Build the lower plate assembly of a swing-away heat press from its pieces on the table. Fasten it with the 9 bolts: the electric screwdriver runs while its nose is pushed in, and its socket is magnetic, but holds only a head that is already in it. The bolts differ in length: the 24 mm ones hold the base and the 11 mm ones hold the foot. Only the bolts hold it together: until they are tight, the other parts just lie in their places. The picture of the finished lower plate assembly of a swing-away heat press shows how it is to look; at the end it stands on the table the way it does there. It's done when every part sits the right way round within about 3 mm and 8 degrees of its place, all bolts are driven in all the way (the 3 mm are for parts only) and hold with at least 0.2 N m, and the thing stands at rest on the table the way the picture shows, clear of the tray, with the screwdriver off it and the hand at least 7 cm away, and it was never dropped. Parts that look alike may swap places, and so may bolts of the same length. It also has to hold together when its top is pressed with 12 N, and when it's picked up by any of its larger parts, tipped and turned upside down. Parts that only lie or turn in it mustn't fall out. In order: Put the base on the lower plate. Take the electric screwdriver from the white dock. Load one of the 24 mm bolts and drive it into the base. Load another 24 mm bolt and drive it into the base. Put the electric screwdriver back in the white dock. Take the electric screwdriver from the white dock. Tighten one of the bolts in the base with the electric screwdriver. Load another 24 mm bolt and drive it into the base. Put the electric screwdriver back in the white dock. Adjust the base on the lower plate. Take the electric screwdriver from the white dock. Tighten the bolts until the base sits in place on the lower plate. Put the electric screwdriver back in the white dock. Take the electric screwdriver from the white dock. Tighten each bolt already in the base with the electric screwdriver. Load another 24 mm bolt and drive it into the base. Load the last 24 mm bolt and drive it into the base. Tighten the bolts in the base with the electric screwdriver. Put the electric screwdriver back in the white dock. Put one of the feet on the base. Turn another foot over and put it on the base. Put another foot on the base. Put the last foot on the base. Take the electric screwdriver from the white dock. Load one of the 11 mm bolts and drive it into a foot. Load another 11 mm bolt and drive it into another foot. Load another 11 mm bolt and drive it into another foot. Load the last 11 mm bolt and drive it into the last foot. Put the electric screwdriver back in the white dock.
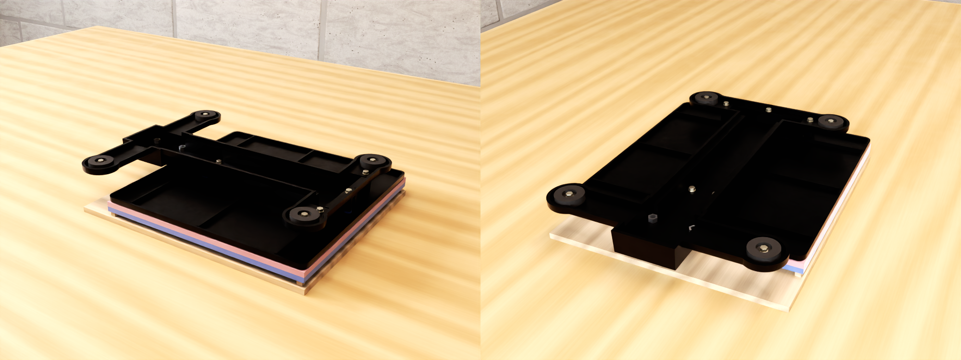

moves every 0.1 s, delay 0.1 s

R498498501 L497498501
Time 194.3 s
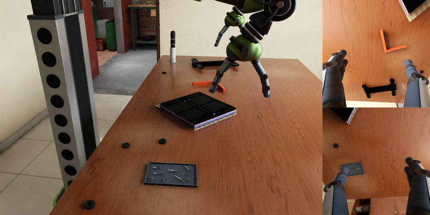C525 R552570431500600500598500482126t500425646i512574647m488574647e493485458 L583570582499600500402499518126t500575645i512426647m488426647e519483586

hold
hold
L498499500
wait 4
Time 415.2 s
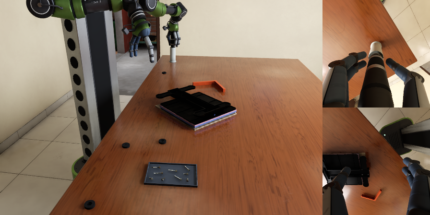C525 R476572538500600500437500577120t500431645i512568647m488568647e380518532 L515597712500600500443500582042t500530645i512471647m488471647e475523630

Li500505500m500505500
Lt500496500i500505500m500505500
Lt500496500i500505500m500505500
Lt500496500i500505500m500505500
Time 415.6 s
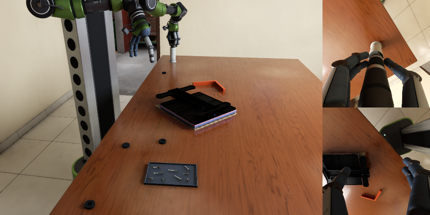C525 R476572538500600500437500577120t500431645i512568647m488568647e380518532 L515597712500600500443500582031t500525645i512477647m488477647e475523630

Lt500496500i500505500m500505500
Lt500501500i500505500m500505500
Lt500499500i500501500m500501500
Lt500486495i500510496m500510496
Lt500473488i500520492m500519492
L499500500t500467482i500526488m500526488
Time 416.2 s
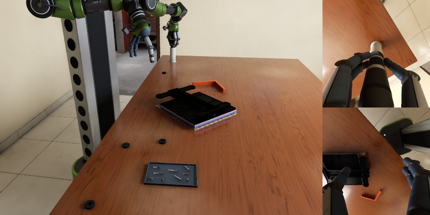C525 R476572538500600500437500577120t500431645i512568647m488568647e380518532 L515597712500600500443500582023t500522645i512481646m488481646e475523630

Lt500468483
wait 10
Lt500469484
hold
L500497500
L500494500
L500489500
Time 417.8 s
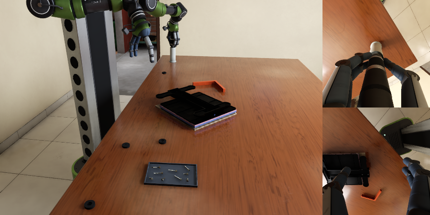C525 R476572538500600500437500577120t500431645i512568647m488568647e380518532 L515597712500600500443500582021t500521644i512482646m488482646e475523630

L499484499
L499476499
L498470499
L498463499
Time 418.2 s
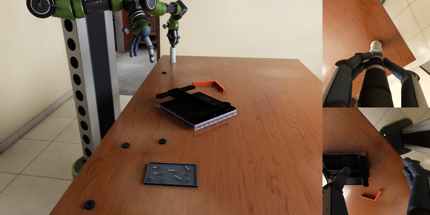C525 R476572538500600500437500577120t500431645i512568647m488568647e380518532 L516592712500600500443500582021t500521644i512482646m488482646e475523629

L498459500
L499454500
L500452501
L500454500
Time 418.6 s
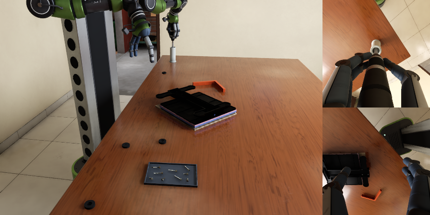C525 R476572538500600500437500577120t500431645i512568647m488568647e380518532 L515579712500600500443500582021t500521644i512482646m488482646e474523629

L500459500
L500468499
L500478499
L500487500
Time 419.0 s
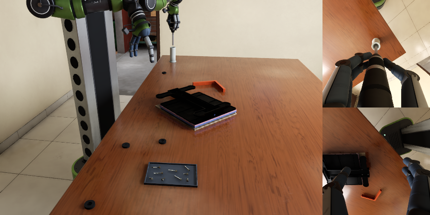C525 R476572538500600500437500577120t500431645i512568647m488568647e380518532 L515568712500600500443500582021t500521644i512482646m488482646e475523629

L499493500
hold
hold
hold
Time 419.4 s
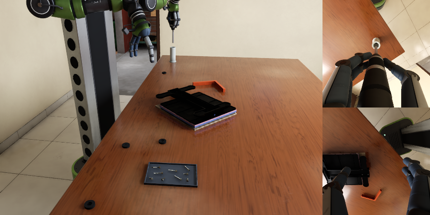C525 R476572538500600500437500577120t500431645i512568647m488568647e380518532 L515566712500600500443500582021t500521644i512483646m488482646e475523630

hold
hold
hold
hold
hold
hold
hold
hold
hold
hold
hold
hold
hold
hold
hold
hold
hold
hold
hold
hold
hold
hold
hold
hold
hold
hold
hold
hold
hold
hold
hold
hold
hold
hold
hold
hold
hold
hold
hold
hold
hold
hold
hold
hold
hold
hold
hold
hold
hold
hold
hold
hold
hold
hold
Lm500525488
hold
hold
hold
hold
hold
hold
hold
hold
hold
hold
hold
hold
hold
hold
hold
hold
hold
hold
hold
hold
hold
hold
hold
hold
hold
hold
hold
hold
hold
hold
hold
hold
hold
hold
hold
hold
hold
Lt500469485
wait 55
L499496499
L500493499
L503489497501500498500
L508486494501500495500
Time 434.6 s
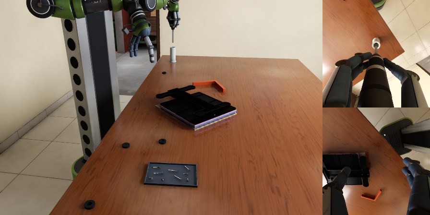C525 R476572538500600500437500577120t500431645i512568647m488568647e380518532 L516565712500600500443500582021t500521644i512483646m488482646e475523630

L516484488501499491500
L525484482501498486500
L536487476501496481500
L545491470500495476500
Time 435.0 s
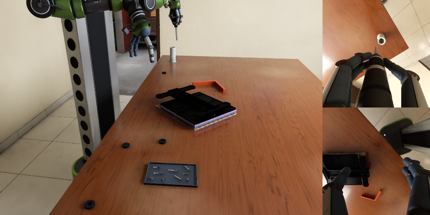C525 R476572538500600500437500577120t500431645i512568647m488568647e380518532 L523560708512599502442506581021t500521644i512483646m488482646e473523627

L552494466498494473500
L556496464496494472500
L557497463493493472500
L558498463491492473500
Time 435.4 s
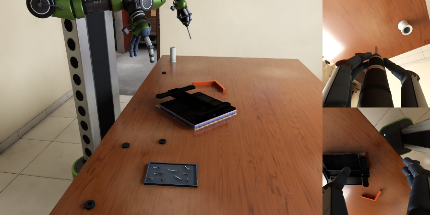C525 R476572538500600500437500577120t500431645i512568647m488568647e380518532 L540559697539592501441524577021t500521644i512483646m488482646e469523624

L558498464489491474500
L557498464487491475500
L556497463484490476500
L554497460482488477500
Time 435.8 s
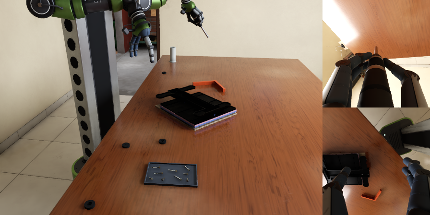C525 R476572538500600500437500577120t500431645i512568647m488568647e380518532 L557558688560580497443545569021t500521644i512483646m488482646e468523624

L550495455479486478500
L545494450476485478500
L538491445472483479500
L533489441469482480500
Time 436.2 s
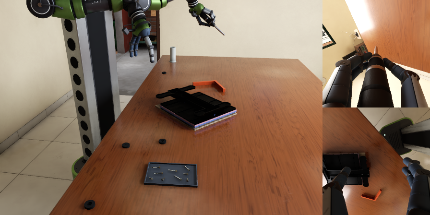C525 R476572538500600500437500577120t500431645i512568647m488568647e380518532 L573557674578562492449571548021t500521644i512483646m488482646e467523625

L530486438466481482500m500525489
L528486437464481485500
L526486436461482488500
L523488436460482492500t500469484
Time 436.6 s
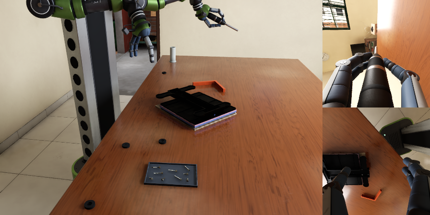C525 R476572538500600500437500577120t500431645i512568647m488568647e380518532 L585552653591541491459591504021t500521644i512483646m488483646e462522624

L516491435458482496500
L509494434456483500500
L499498433455483505500
L491502433454483509500
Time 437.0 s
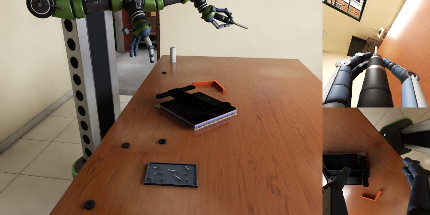C525 R476572538500600500437500577120t500431645i512568647m488568647e380518532 L590550633594535493466584457021t500521644i512483646m488483646e459522626

L484504432453484513500
L480505432453484517500
L478505432454486521500
L478504433455487524500
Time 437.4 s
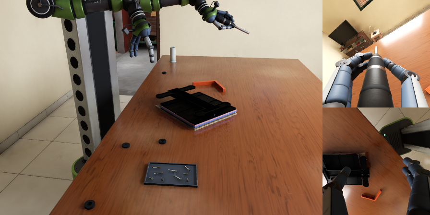C525 R476572538500600500437500577120t500431645i512568647m488568647e380518532 L585552612589545491468547418021t500521644i512483646m488483646e455521629

L477501433458489526500
L478497434460490527500
L479491434464492528500
L479486434466494528500
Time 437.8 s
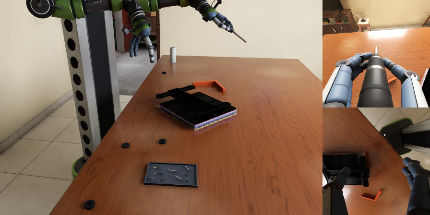C525 R476572538500600500437500577120t500431645i512568647m488568647e380518532 L579553593578559480472505404021t500521644i512483646m488483646e455521631

L477483436469496529500
L475482439471497529500
L469485445473498530500
L462490452474499531500
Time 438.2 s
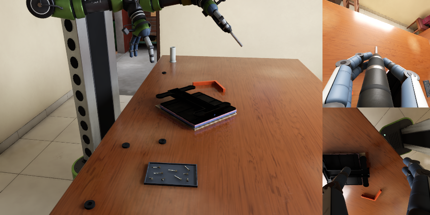C525 R476572538500600500437500577120t500431645i512568647m488568647e380518532 L571548571557572460483462409020t500521644i512483646m488483646e460522634

L453496460475500531500
L446500466476501531500
L441504472478501531500
L440507477480501530500
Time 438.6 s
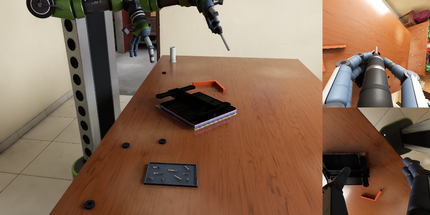C525 R476572538500600500437500577120t500431645i512568647m488568647e380518532 L555548559532574441500437422020t500521644i512483646m488483646e457521636

L445507481483502528500
L453507485486502524500
L465505489489502519500
L476503492492501513500
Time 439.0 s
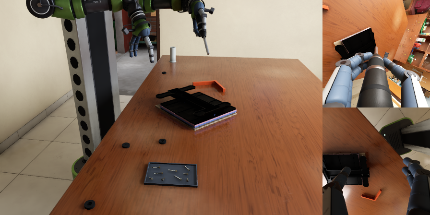C525 R476572538500600500437500577120t500431645i512568647m488568647e380518532 L540550553512569428518428433020t500520644i512483646m488483646e451519640

L485501496496501508500
L492500498
hold
hold
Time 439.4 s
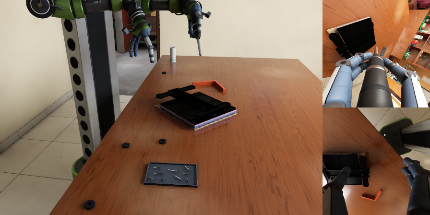C525 R476572538500600500437500577120t500431645i512568647m488568647e380518532 L536551551507567426522427436020t500520644i512483646m488483646e450519640

hold
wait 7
B500498501
B501493504
B503485509
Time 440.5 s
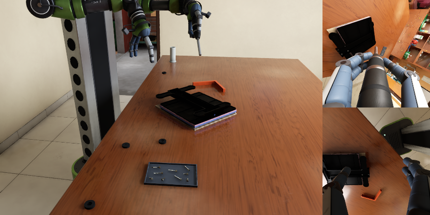C525 R476572537500600500437500577120t500431645i512568647m488568647e380518531 L536551551507567426522427436020t500520644i512483646m488483646e450519640

B505478513
B506471516
B507465520
B508459524
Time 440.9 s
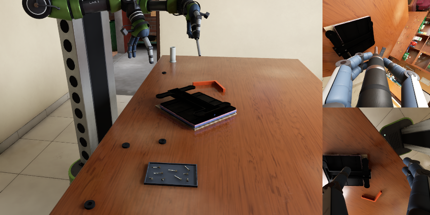C525 R474572530500600499433500575120t500431645i512568647m488568647e378518518 L534551547510567426525427437020t500520644i512483646m488483646e443519630

B510453527
B511448530
B512444533
B513440535
